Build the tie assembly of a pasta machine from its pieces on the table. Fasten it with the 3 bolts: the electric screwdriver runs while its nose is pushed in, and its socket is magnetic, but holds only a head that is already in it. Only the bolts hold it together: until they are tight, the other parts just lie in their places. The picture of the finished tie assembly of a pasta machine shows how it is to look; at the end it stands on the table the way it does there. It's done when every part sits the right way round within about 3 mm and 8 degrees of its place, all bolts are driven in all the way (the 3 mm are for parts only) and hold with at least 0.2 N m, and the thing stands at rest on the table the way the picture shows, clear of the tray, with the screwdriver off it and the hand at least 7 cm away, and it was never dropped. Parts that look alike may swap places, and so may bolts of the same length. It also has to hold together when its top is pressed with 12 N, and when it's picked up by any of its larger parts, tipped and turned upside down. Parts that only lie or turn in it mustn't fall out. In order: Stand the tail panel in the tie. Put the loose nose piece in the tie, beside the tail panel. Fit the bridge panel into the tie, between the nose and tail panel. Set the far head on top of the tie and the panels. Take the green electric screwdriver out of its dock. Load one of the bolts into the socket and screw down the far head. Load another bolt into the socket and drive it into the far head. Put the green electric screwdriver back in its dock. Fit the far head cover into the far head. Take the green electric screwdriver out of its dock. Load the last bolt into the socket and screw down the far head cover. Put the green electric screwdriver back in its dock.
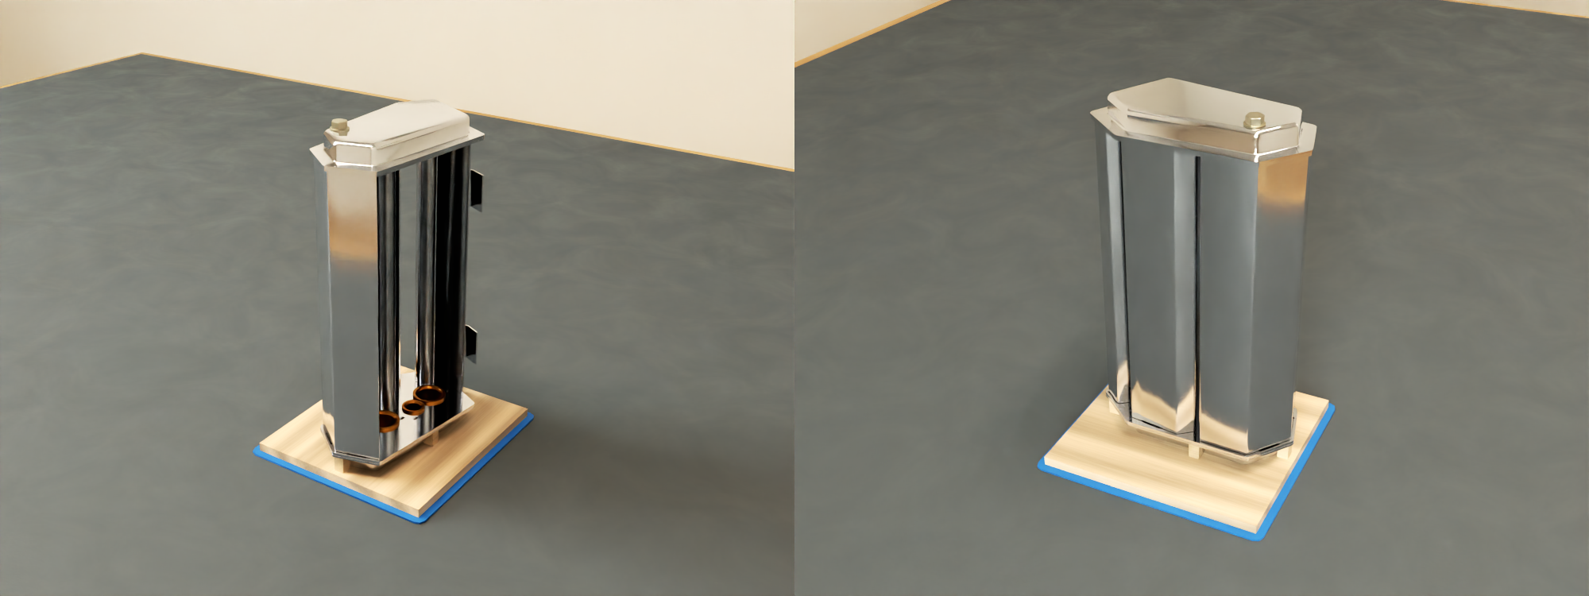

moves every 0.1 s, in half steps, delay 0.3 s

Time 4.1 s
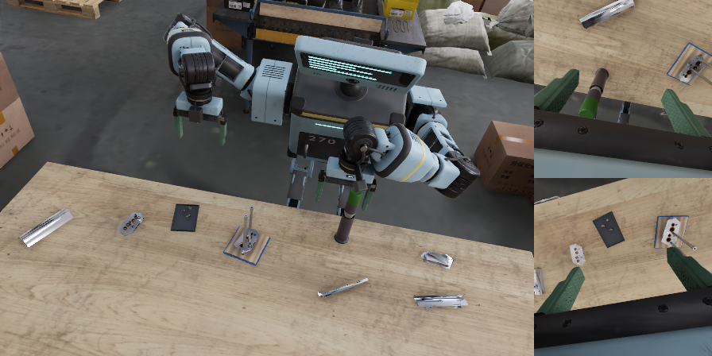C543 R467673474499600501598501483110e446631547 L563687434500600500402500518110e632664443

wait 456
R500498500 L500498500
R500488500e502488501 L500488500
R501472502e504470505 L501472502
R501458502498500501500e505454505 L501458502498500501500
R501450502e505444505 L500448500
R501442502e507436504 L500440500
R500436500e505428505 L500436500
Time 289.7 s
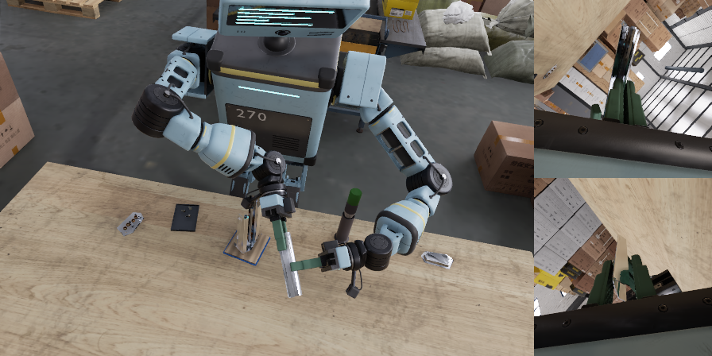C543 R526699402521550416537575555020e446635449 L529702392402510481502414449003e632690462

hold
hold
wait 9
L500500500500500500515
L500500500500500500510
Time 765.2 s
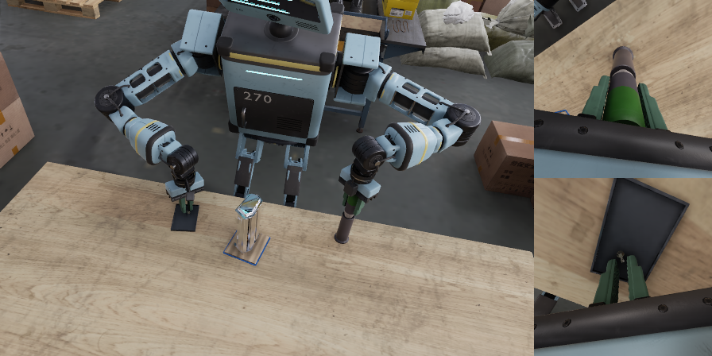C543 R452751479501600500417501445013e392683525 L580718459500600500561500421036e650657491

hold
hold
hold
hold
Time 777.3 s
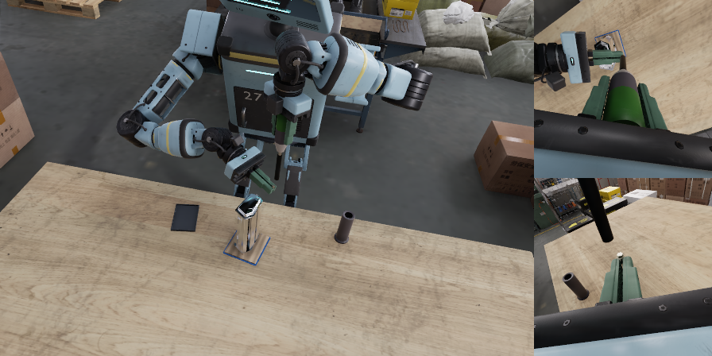C543 R518689444574524437435500424003e411695512 L519646445500600500561500421036e591615462

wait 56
L497502499500504500500
L495508498500508500500
L492512497500510500500
L494512496500512500500
L497510497500512500500
L497510499498512501500
R500498500 L497506499498512501500
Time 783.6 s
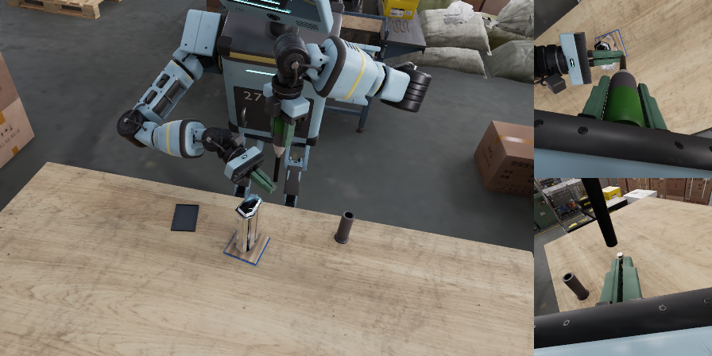C543 R518689444574524437435500424003e411695512 L518648445500600500557500418036e590616462

L500502500500512500500
L500500500500508500500
L500500500
hold
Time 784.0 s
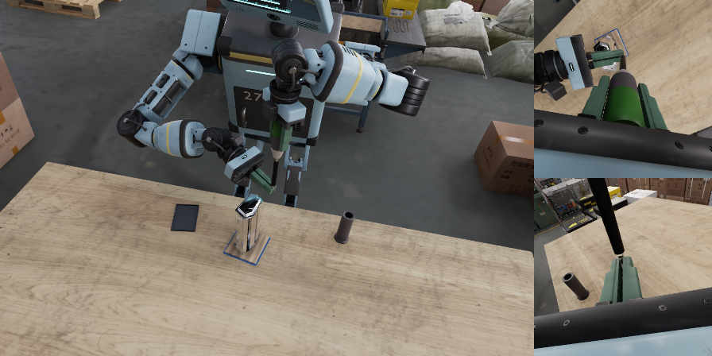C543 R518689444574524437435500424003e411695512 L518651444500600499549500413036e590618461

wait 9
L501500502
L501504502
L500506500
L500506500
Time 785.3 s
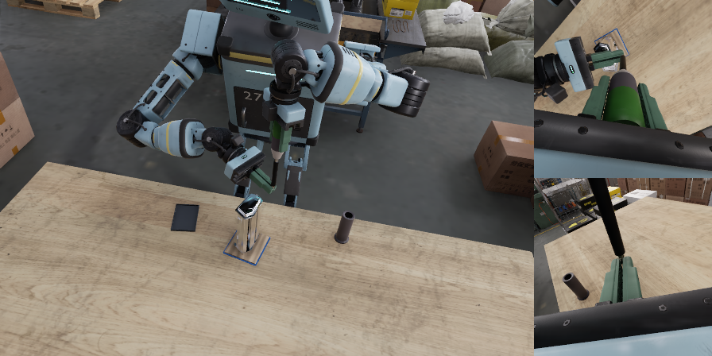C543 R518689444574524437435500424003e411695512 L518651444500600499546500411036e590618461

L500504500500492500500
R500496500499498498500 L499502498500478500500e501492502
Re502504506 L499502498500468500500
L500502500500464500500
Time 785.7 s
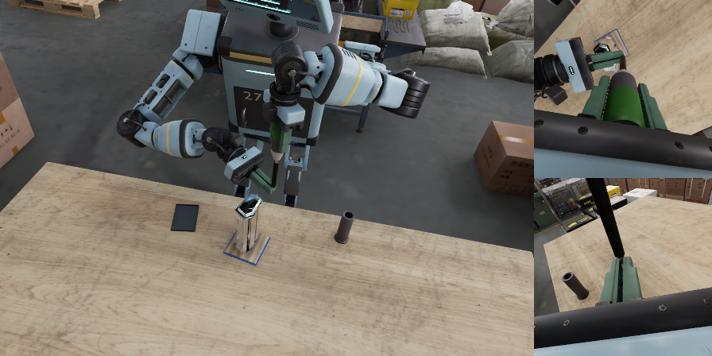C543 R518689444574525437435500424003e411695512 L518652444500600499547500412036e590619461

L501506502502462499500e503496501
Re500500500 L501498502500464500500
L499504503500464500500e502492504
L498508501502464499500
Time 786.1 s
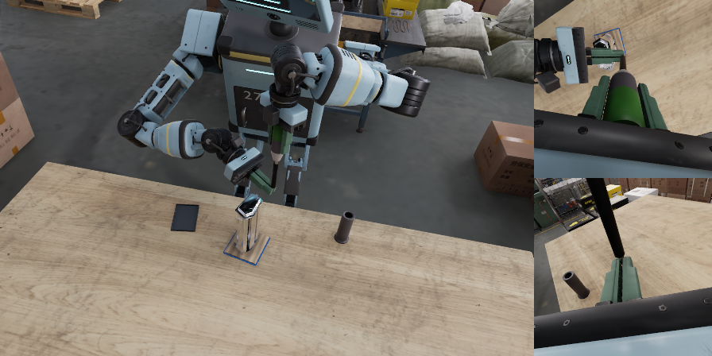C543 R518690444574525438436500423002e411696512 L518652444500600500567500426036e590618461

L498494501500464500500
L500504500500464500500
L500504500500464500500
L502502499500464500500
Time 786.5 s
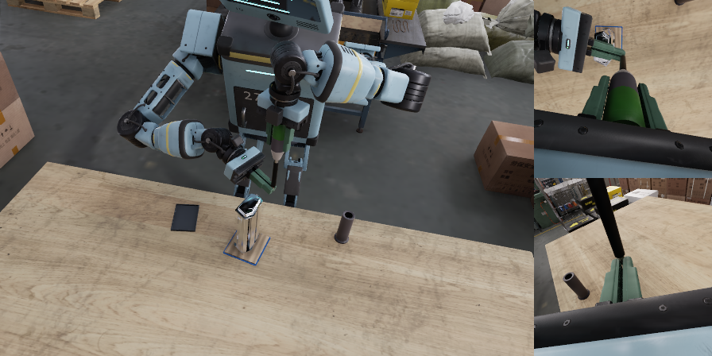C543 R518689444575525438436500423003e411696512 L518652444500600500585500447036e591616462

L501502502500464500500e502490506
Re500500500 L501502502500464500500
L499502503500464500500
L498498501500464500500
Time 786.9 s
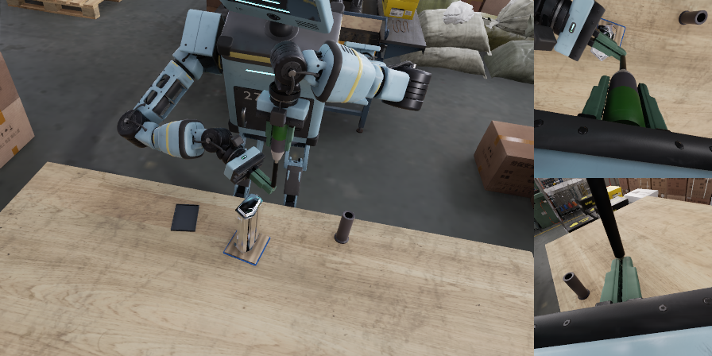C543 R518689444574524438436500423002e411696512 L518652444500600500596500473036e591615462

L499508498502464499500
R500498500 L501502497502464499500
L502500499500472500500
L501502502500488500500
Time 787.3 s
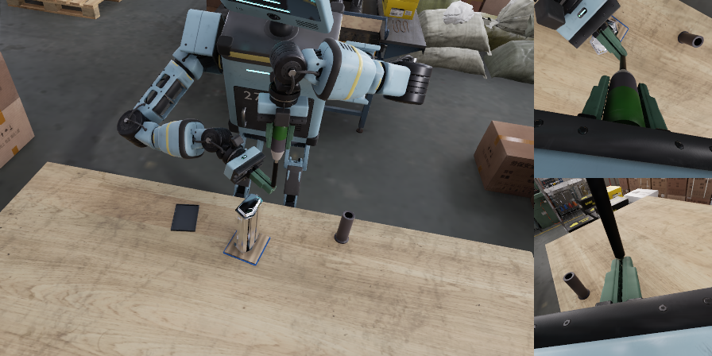C543 R518689444574525438436500423002e411695512 L518652444500600499600500501036e591612463

hold
hold
hold
hold
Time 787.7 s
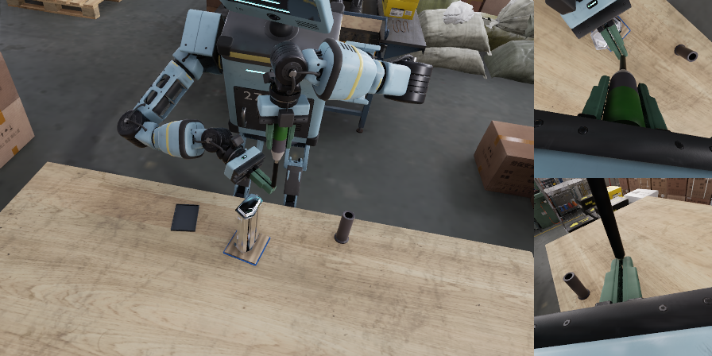C543 R518689444574525438436500423003e411695512 L518652444500600500599500517036e591612463

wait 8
L500500500500508500500
L500500500500522500500
L502500499500534500500
L502502499500536500500
L503502501500536500500e499504498
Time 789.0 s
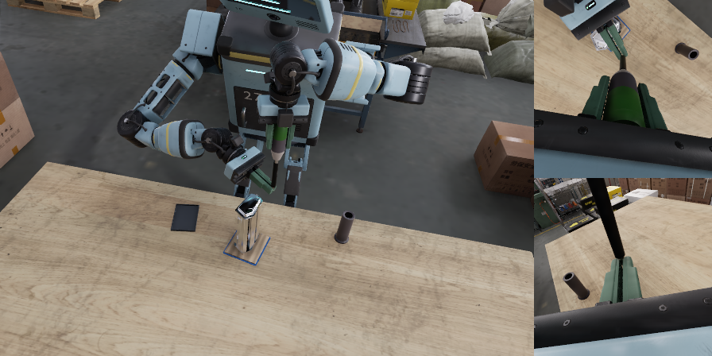C543 R518689444574525438436500423003e411696512 L518652444500600500599500512036e591612463

Re501500502 L501500502499536498500
L499500503499536498500
L498498501500536500500
L499506498502536499500
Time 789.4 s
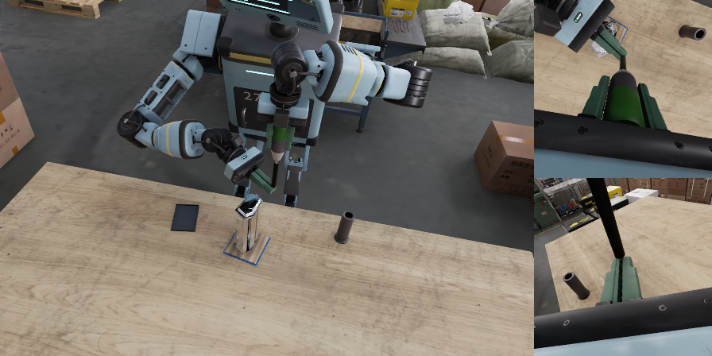C543 R518689444574525438436500423002e411696512 L518652444500600500599500484036e591614463

L501500497500536500500
L502500499500536500500
L503500501500536500500
L501500502500536500500
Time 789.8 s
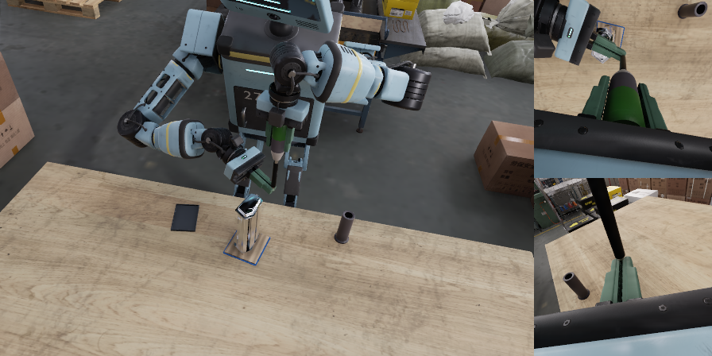C543 R518689444574525438436500423002e411696512 L518652444500600500591500457036e591615462

L501500502499536498500e500502500
Re498500501 L499500503499536498500
L498500501500536500500
L499496498500536500500
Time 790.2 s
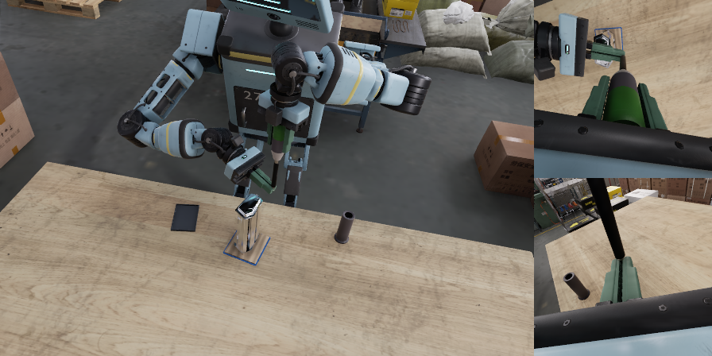C543 R518689444575524438436500423002e411695512 L518652444500600500575500434036e591617461

L501502497502536499500
L502498499500528500500
L501496502
hold
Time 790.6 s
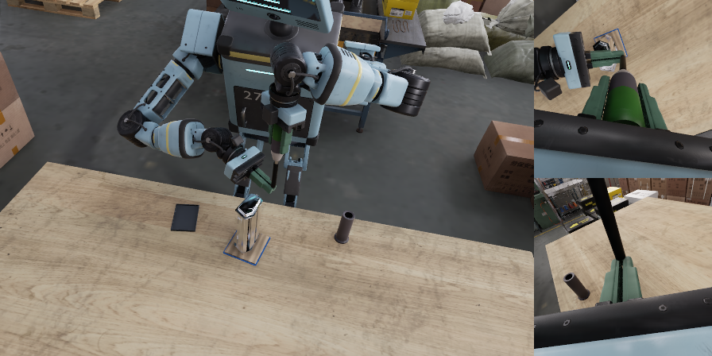C543 R518689444575524438436500423003e411695512 L518653444500600500554500416036e590618461

hold
hold
L500498500
hold
hold
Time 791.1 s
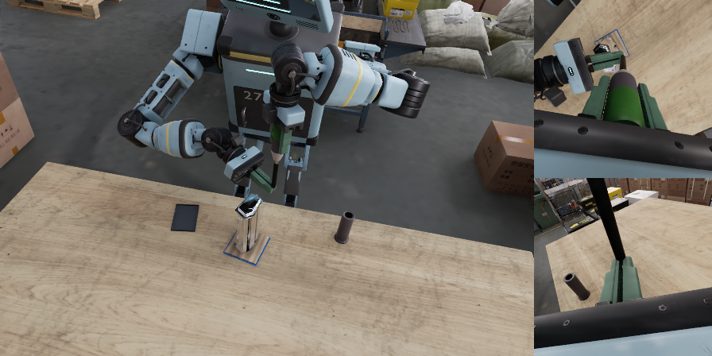C543 R518689444575524438436500423003e411695512 L518652444500600500546500411036e590619461

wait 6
R500502500500500500514
R500502500500500500513
hold
hold
hold
hold
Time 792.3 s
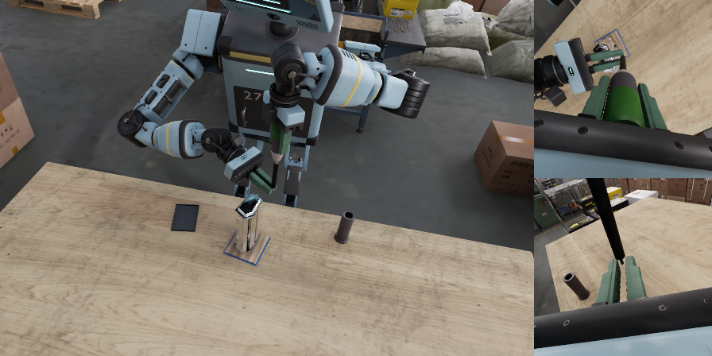C543 R518689444575524438436500423016e411696512 L518652444500600500546500411036e590619461

hold
hold
hold
hold
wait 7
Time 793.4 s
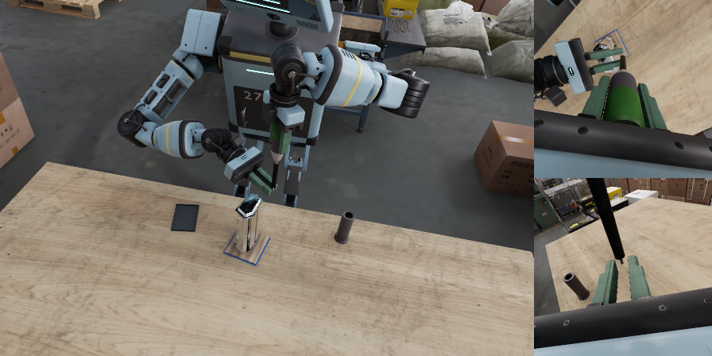C543 R518689444575524438436500423016e411696512 L518652444500600500546500411036e590619461

hold
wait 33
R490502508
R478508520
R463510531
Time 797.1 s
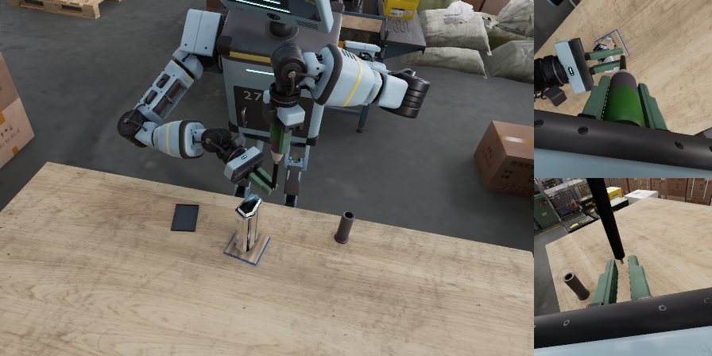C543 R518689444575524438436500423016e411696512 L518652444500600500546500411036e590619461

R451508538
R437506541
R424502542
R427500537500500500500 L497494503
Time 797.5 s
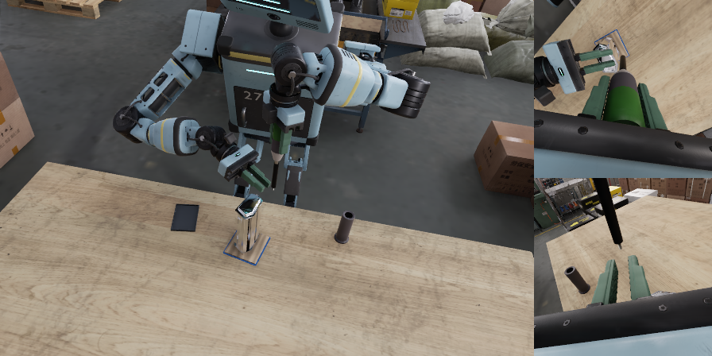C543 R514690448575524438436500423016e406695517 L518652444500600500546500411036e590619461

R441500529 L496488506
R455500521 L491500515
R466500516 L483522522
R480500510 L478540526
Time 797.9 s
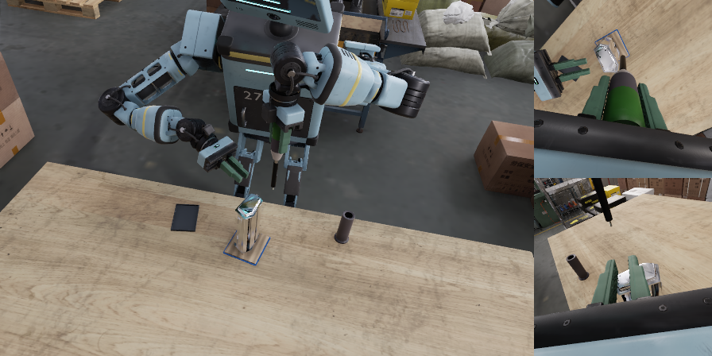C543 R497691457574524438436500423016e392688531 L517652445500600500546500411036e590619461

R493500503 L476544530e490512496
Re501504502 L479540528
L485530521e492510497
L491526515
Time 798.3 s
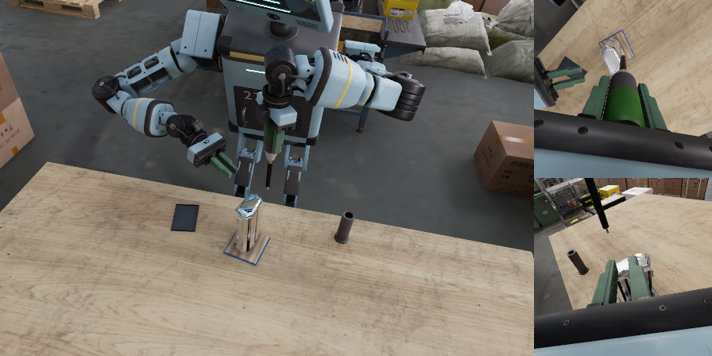C543 R490691460574524438436500423016e386682538 L514658450500600500546500411036e588621460

L491506510
L496512506
L497502503
hold
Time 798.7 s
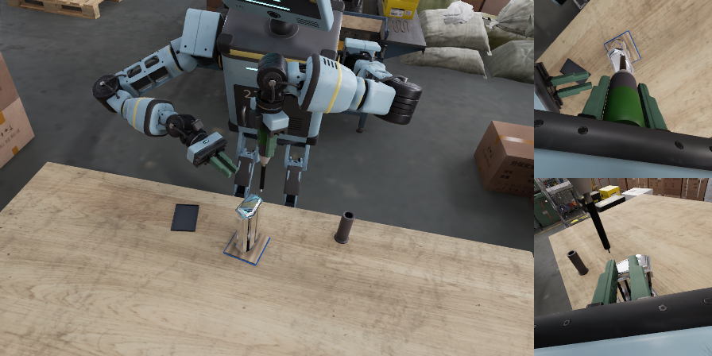C543 R490691460574524438436500423016e386681539 L510664454500600500546500411036e587623459

R500500500
hold
hold
hold
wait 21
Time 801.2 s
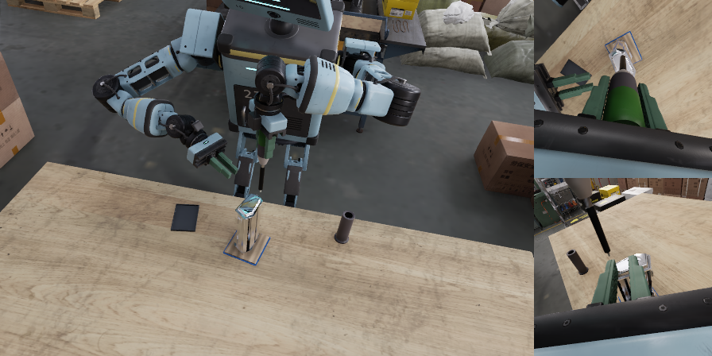C543 R490691460574524438436500423016e386682539 L510665454500600500546500411036e586624459

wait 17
L500500500
L499504498
L497510497
L495514498
L495516498
L497514499
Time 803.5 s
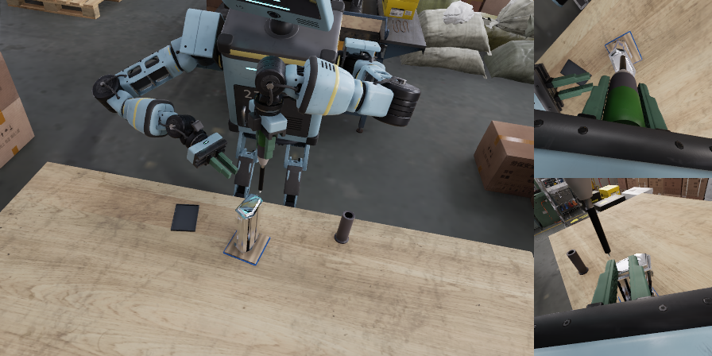C543 R490691460574524438436500423016e386682539 L510666454500600500546500411036e586624459

L497512499
L498508501
L500504500
L500502500
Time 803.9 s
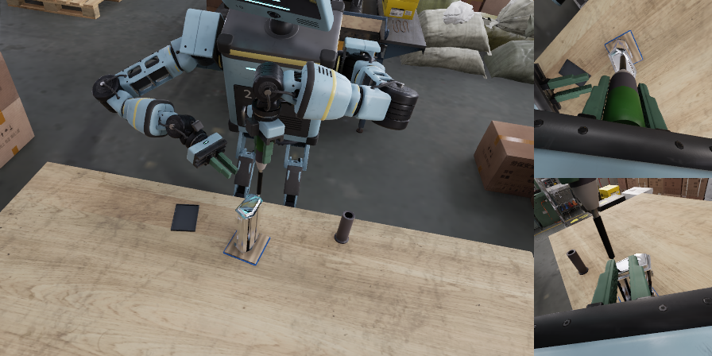C543 R490691460574524438436500423016e386682539 L509669454500600500546500411036e585626458

hold
hold
hold
hold
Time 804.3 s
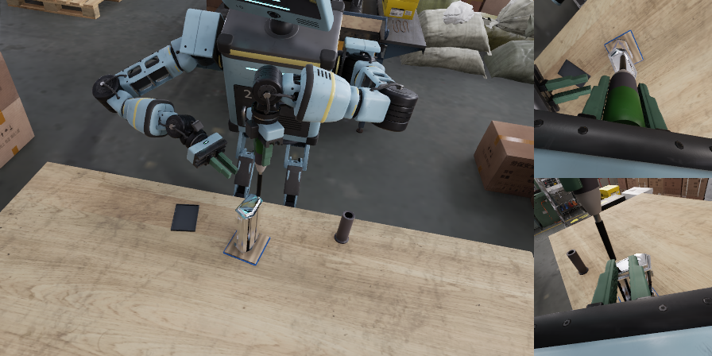C543 R490691460574524438436500423016e386682539 L509671454500600500546500411036e585627458

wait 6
L500500500
L500502500
L501502502
L501502502
L500504500
L500498500500500500500
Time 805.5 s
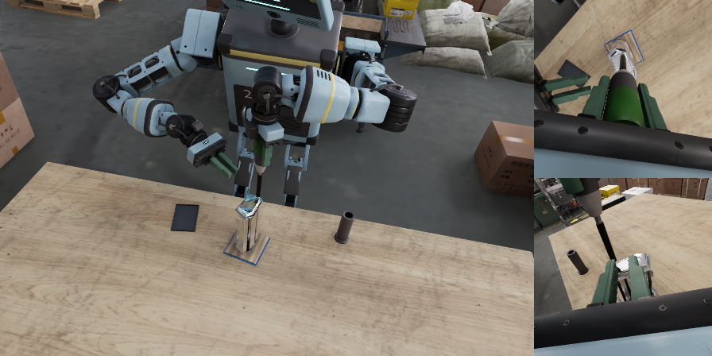C543 R490691460574524438436500423016e386682539 L509671454500600500546500411036e585627458

hold
hold
hold
hold
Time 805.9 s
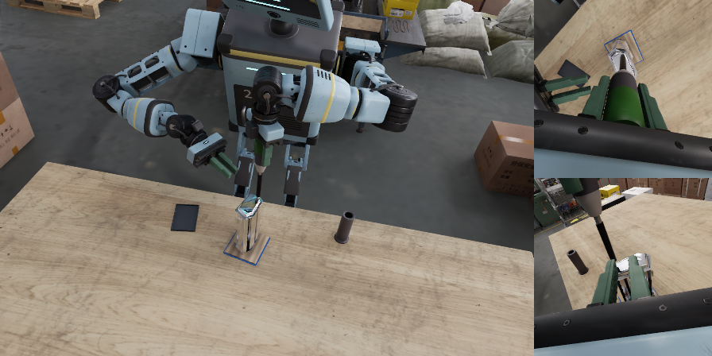C543 R490691460574524438436500423016e386682539 L509671454500600500546500411036e585627458

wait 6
L499500498
hold
L502500499
L503498501
L501498502
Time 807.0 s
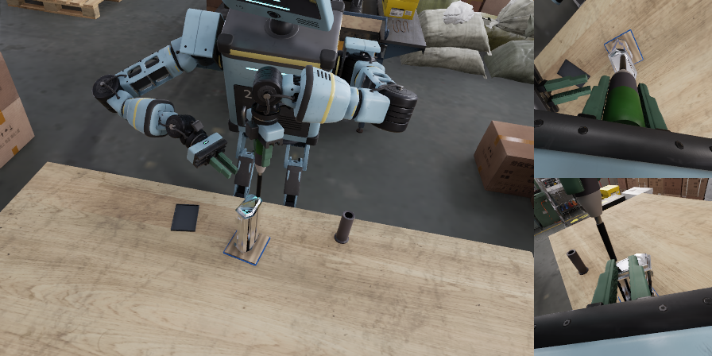C543 R490691460574524438436500423016e386682539 L509672454500600500546500411036e585627458

hold
L499498503
L499498503
L498498501
hold
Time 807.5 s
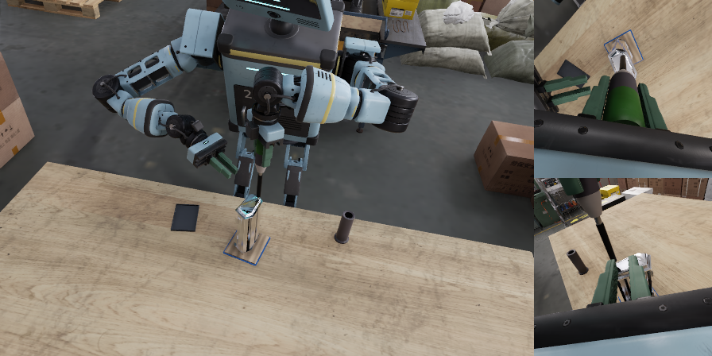C543 R490691460574524438436500423016e386682539 L509672454500600499546500411036e586627458

L499498498
L499498498
L501498497
hold
